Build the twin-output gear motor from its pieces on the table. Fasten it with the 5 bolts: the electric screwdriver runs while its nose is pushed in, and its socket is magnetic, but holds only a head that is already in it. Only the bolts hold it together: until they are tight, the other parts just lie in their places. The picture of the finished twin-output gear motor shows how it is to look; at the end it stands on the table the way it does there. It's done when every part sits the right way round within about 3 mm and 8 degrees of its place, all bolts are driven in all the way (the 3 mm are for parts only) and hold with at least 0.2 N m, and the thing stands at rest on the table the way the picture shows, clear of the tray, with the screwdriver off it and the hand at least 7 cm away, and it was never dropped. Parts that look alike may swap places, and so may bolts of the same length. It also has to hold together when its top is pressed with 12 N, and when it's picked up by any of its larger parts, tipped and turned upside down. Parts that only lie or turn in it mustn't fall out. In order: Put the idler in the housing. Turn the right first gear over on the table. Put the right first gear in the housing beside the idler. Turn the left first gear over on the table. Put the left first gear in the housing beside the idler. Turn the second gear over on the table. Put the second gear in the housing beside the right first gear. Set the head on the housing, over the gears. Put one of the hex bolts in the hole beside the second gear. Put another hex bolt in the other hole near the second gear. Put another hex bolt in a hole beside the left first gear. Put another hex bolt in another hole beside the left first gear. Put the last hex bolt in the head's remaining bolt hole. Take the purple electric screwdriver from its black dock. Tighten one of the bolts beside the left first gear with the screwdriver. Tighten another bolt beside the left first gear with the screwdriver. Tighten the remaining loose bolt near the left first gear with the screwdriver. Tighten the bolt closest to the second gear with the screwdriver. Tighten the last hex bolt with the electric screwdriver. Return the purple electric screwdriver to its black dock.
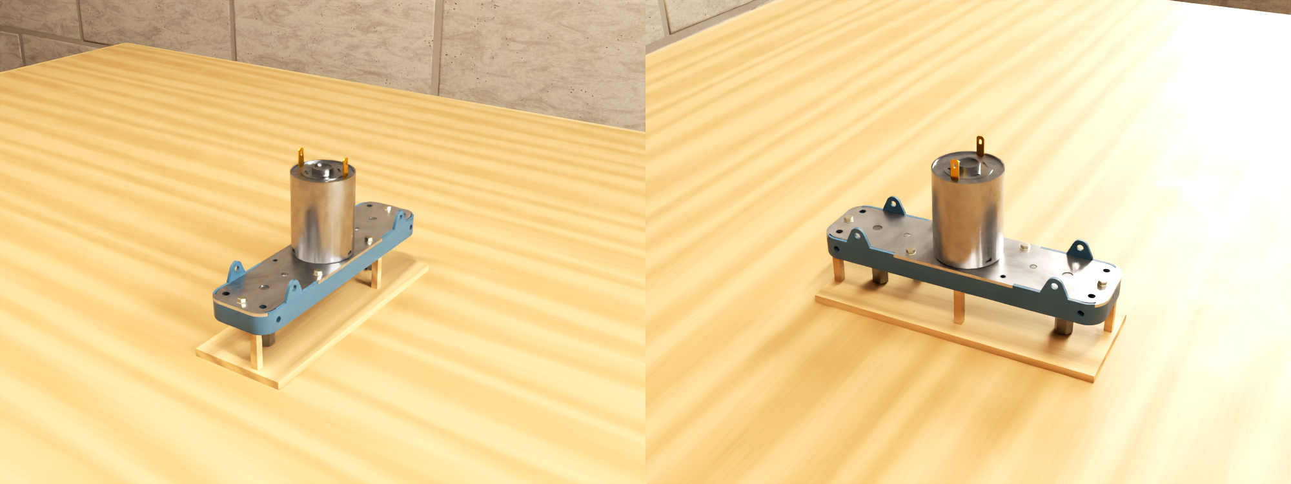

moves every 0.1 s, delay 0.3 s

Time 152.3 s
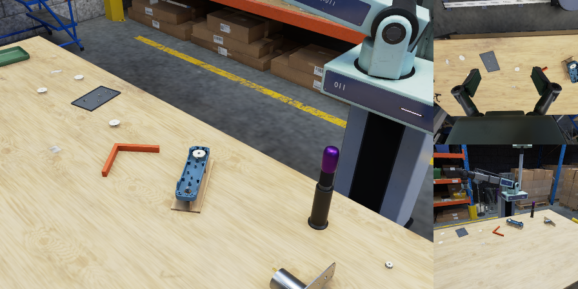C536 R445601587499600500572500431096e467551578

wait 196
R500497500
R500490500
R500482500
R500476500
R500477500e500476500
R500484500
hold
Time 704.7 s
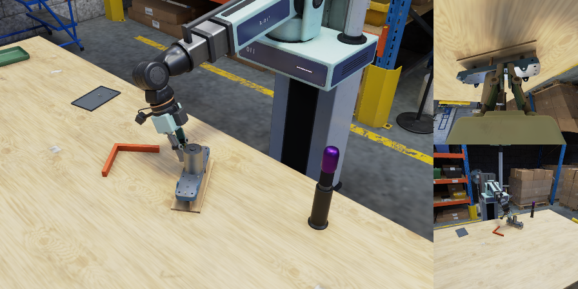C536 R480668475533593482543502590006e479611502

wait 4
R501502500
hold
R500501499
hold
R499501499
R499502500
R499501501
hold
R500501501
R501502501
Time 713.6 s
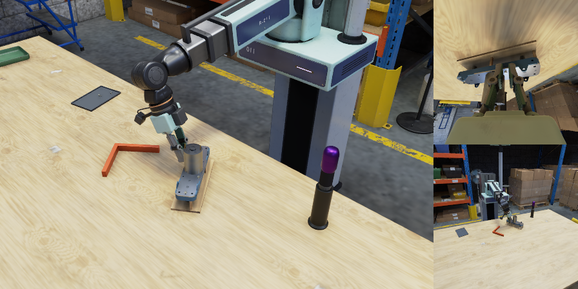C536 R480668475534592482543502590011e478611502

hold
hold
hold
hold
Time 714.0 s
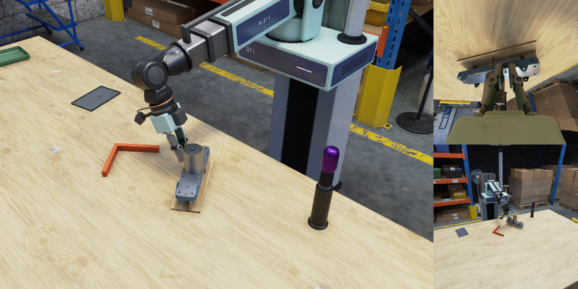C536 R480668475534592482543502590011e478611502

hold
hold
hold
hold
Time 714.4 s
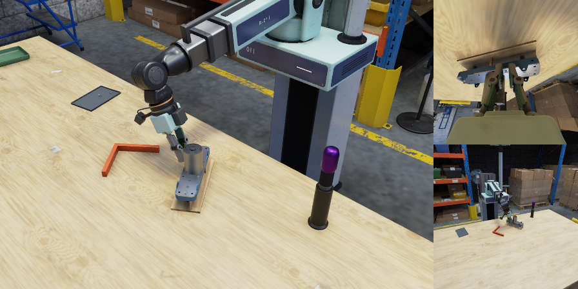C536 R480668475534592482543502590011e478611502

hold
hold
hold
R500500500
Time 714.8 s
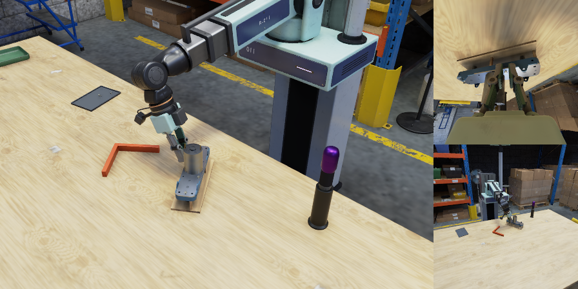C536 R480668475534592482543502590011e478611502

R500497500
R499493501
R497486502
R495479503
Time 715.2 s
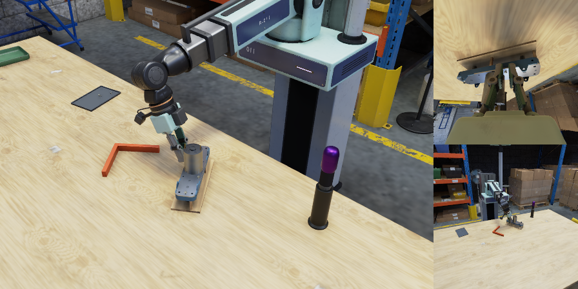C536 R480668475534592482543502590011e478611502

R496470502
R497464500
R498460499
R498461499501500500500
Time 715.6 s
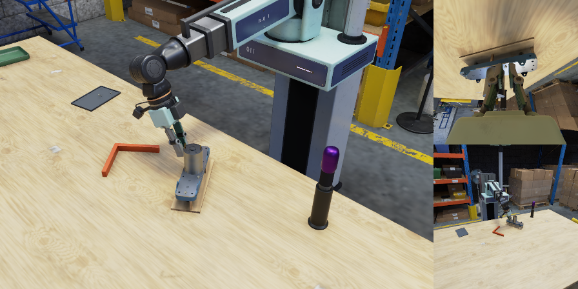C536 R479661476534592482543502590011e478605503

R498468500
R499477501501500499500
R500488501
hold
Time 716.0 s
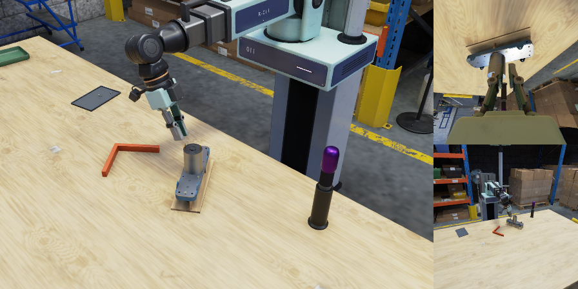C536 R478649476534592483543501590011e477597502

hold
hold
R500500500
hold
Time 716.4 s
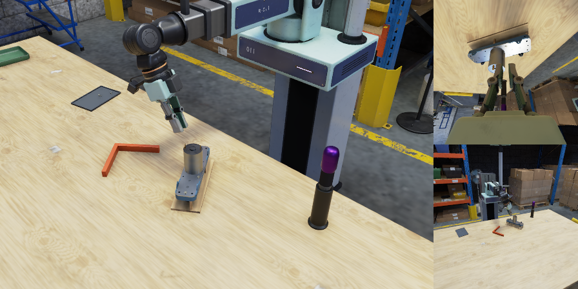C536 R478645476534592483543500590011e477592502

hold
B500494500
B500484500
B500474500
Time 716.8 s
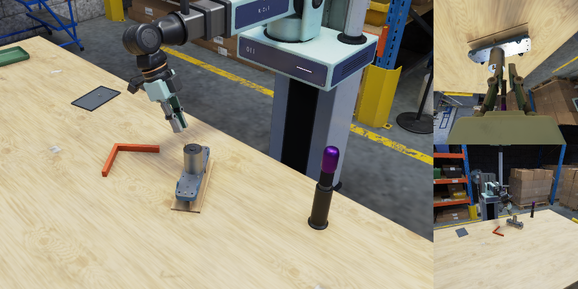C536 R478645476535592483543500590011e477592502

B500464500
B499456501
B499449501
B500443500
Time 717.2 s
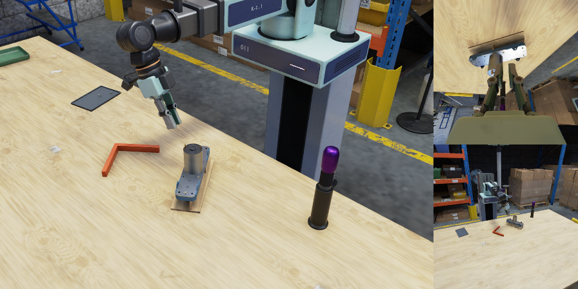C536 R470645483535592483543500590011e469592509

B500438500
B500435500
B500434500
B500434500
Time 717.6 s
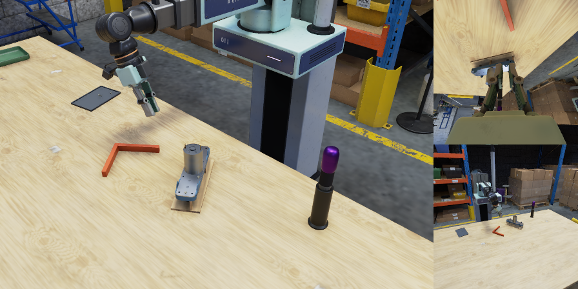C536 R455645498535592483543500590011e457592522

B500436500
B500439500
B500445500
B499451500
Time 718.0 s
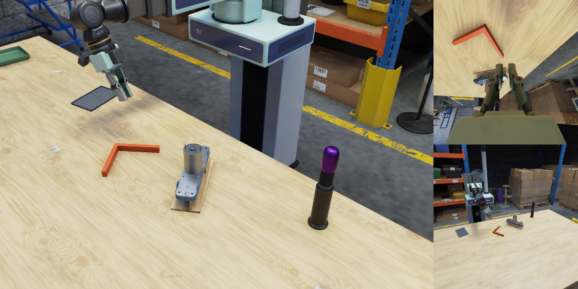C536 R434645518535592483543500590011e435592542

B499459500
B501467501
B501477501
B499487500
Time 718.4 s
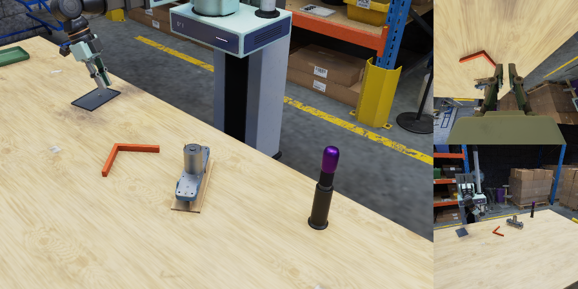C536 R417645535535592483543500590011e417592559

hold
hold
hold
hold
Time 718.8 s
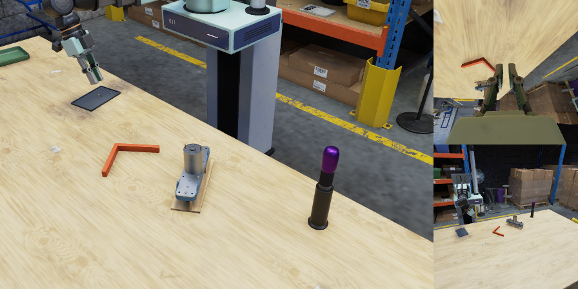C536 R411645541535592483543501590011e409592567

hold
hold
hold
hold
hold
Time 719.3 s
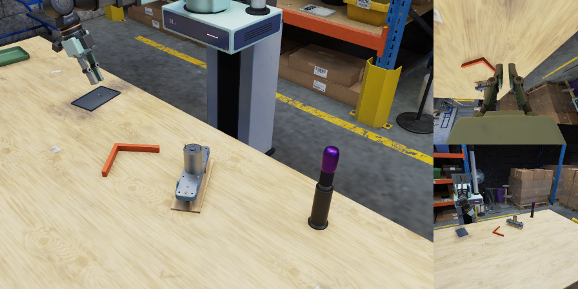C536 R411645540535592483543500590011e410592567

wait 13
R500500501500501500500
R500501502501504501500
R499503504502510503504
R498505507503517506500
R498507510505524508500
R498508512507528509497
R498509514508531509500
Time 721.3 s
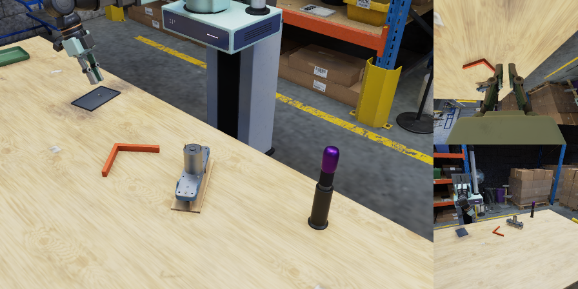C536 R411645541532593482549500587012e412592569

R498509515509532508500
R498509516510533508500
R498509516510533507500
R498509516511533506503
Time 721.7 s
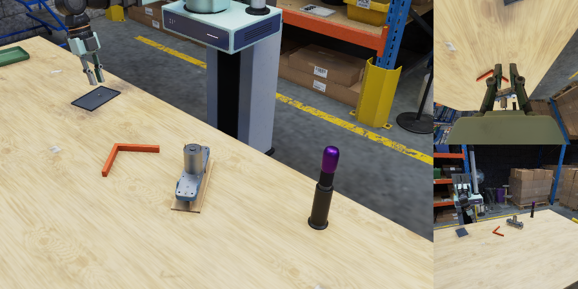C536 R410648545519597482571500570014e418593572

R498509516511533505500
R498509516512533503504
R498509516513533502500
R499509516513533501500
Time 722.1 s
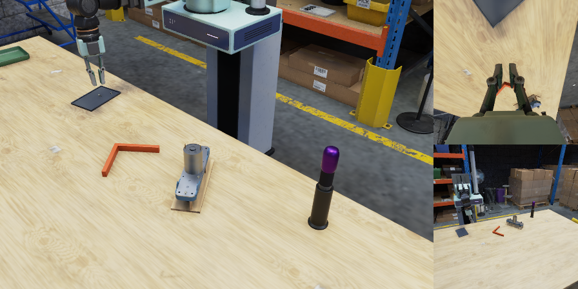C536 R410651550505599489592500538014e424594574

R499510516513533500500
R500509516513533499500
R500509516512534497505
R501508516512534496503
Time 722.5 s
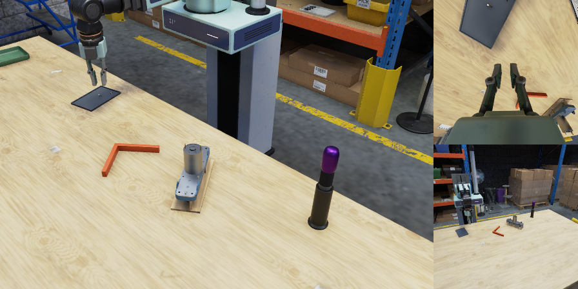C536 R409654556501600503600499500018e426596572

R501509516511533495500
R500508515511533493500
R500509515510533492500
R500509515510533491500
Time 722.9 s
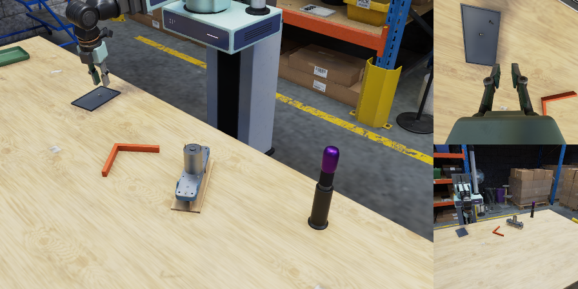C536 R409658562509598517590500457021e421600570

R501509515509533491500
R501508514508533490503
R501508514507533489500
R501508514506533489500
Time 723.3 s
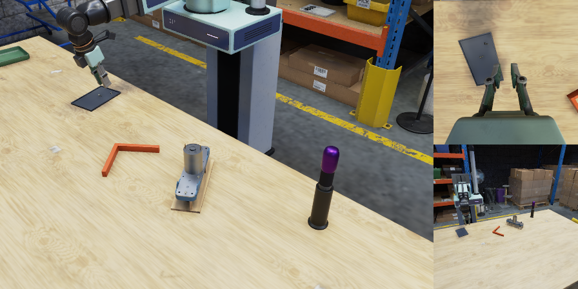C536 R409660567523595521570499429021e414604571

R500508514505532488500
R500508514503532488500
R499508513502533488500
R499508514501533488500
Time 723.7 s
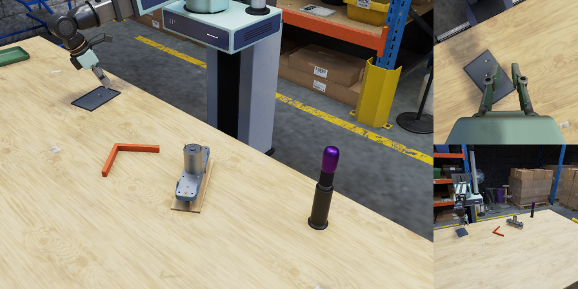C536 R410663571542589516537499407024e405609577

R499508514500533487500
R499508514498533488500
R499508513497533488500
R499508512496533488500
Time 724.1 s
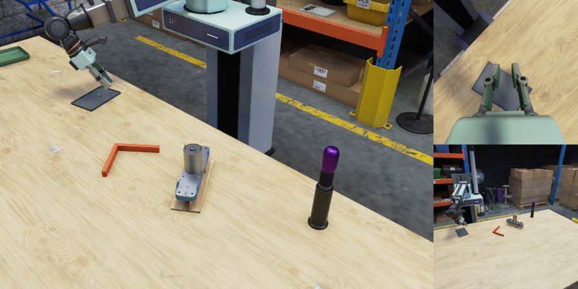C536 R410666576558582499499499400024e398614588

R498508512495533489500
R498508512494532490500
R498509513493532490500
R498510512493530491500
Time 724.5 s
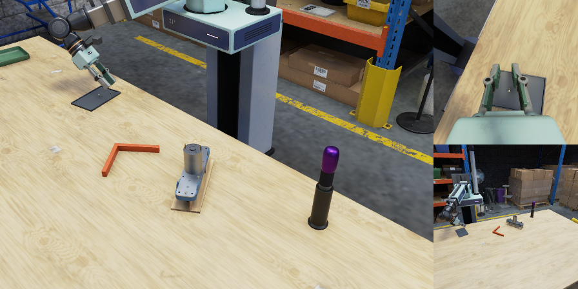C536 R409669581564571469457499410024e396623609

R498512510494525493500
R499512507495519496500
R499512503497512498500
R500509501
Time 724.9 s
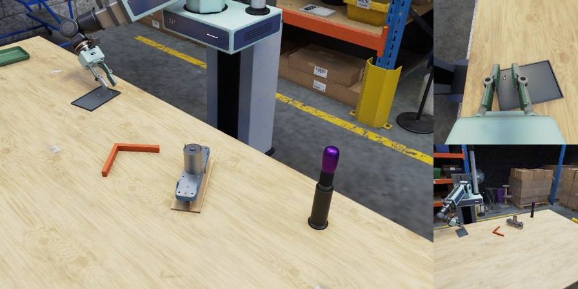C536 R409672585556561444430500429024e399628621

hold
hold
R500501500500500500500
hold
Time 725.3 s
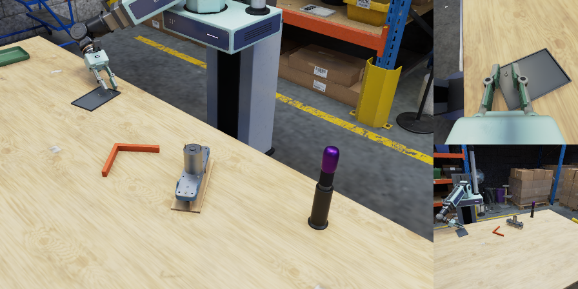C536 R408676587548556432418500442024e404634628

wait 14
R500500500500500500496
R500502500500501500500
R500503500500501500491
R500504500500502500500
R500504500
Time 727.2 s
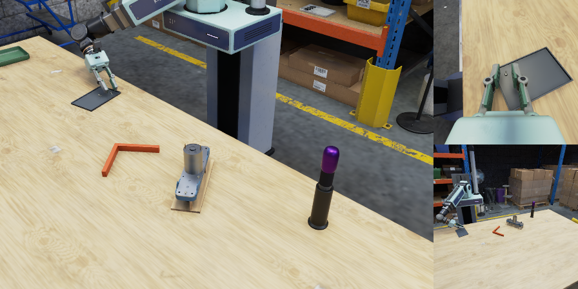C536 R408677587547556432418500442024e404634628

R500504500
R500503500
R500503500
R500503500
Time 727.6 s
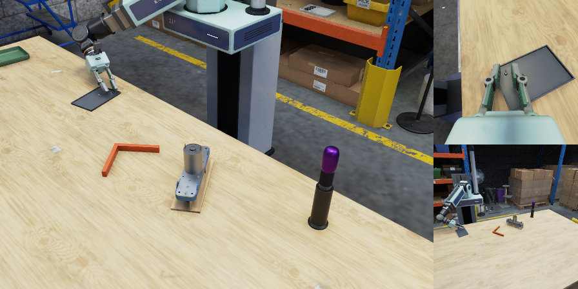C536 R408678587546556431417500444013e404635629

R500503500
R500500500
hold
hold
hold
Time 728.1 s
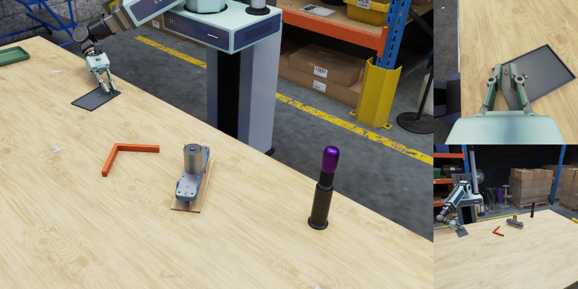C536 R408679587546556431417500444014e404636629

hold
R500500500500500500486
hold
hold
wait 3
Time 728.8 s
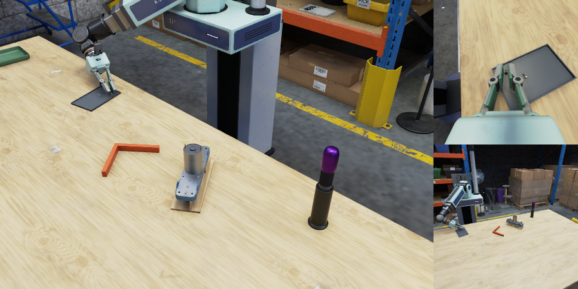C536 R408679587546556431417500444007e404635629

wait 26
R500498500
R500494500
R501488496501499501500
R503482490502498502500
R506479478504496503500
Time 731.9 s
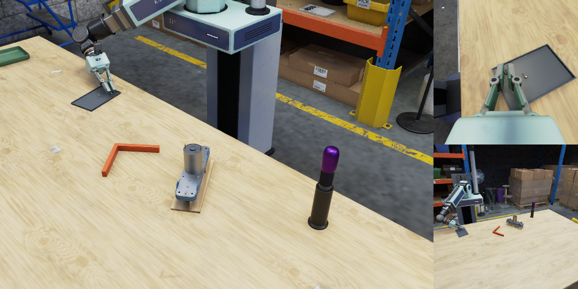C536 R408678587546556431417500444006e404635629

R509478466506494505500
R513480454508491507500
R517482447509490508500
R520483443510489509500
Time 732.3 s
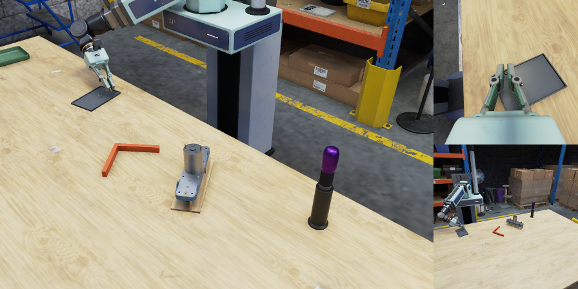C536 R409672582547560435419500441006e405630625

R522484442509490509500
R523484441509490509500
R525485441509490510500
R528485442508489510500
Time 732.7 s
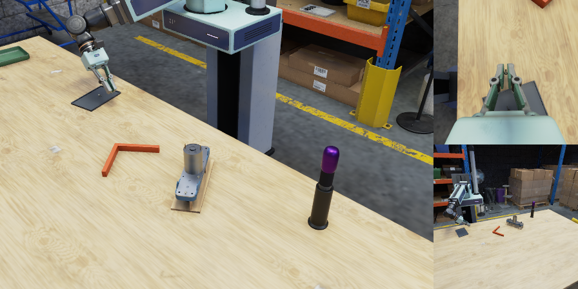C536 R416665562548572450428500431006e410617601

R531486444508489511500
R536486447508489511500
R540487449508489511500
R542487450507489512500
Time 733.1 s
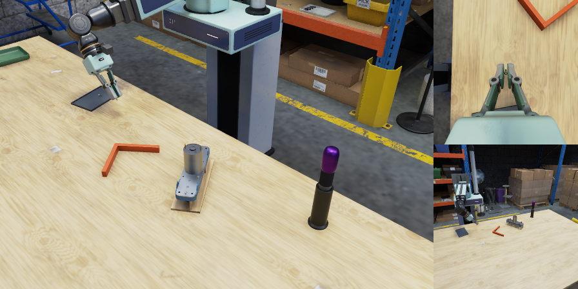C536 R424661544545581463436500423006e416611584

R543487451507488512500
R544487452506488513500
R544487452506488513500
R544488452506488514500
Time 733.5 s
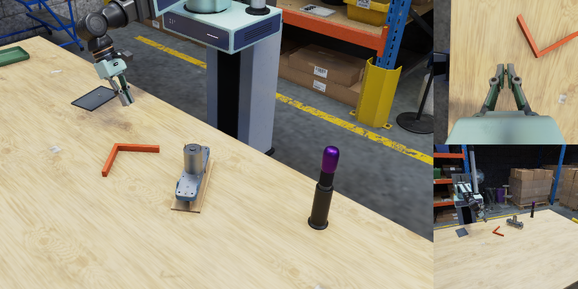C536 R439656524535591478448500414006e433602557

R544489452506488514500
R544489452505488514500
R544488453505488514500
R545488455504487515500
